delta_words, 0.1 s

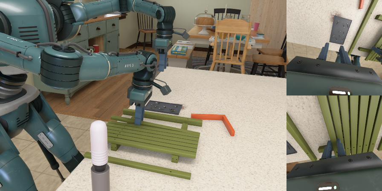R -4 403 800, -7 100 2, -28 0 -96, 17. L 87 281 1044, 0 100 0, -29 0 -96, 34. Base. Camera 452, 1 36 93, 100 -2 0

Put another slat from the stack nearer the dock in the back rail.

R right 0 tipaway 0 close 17 L right 0 tipaway 0 B500500500
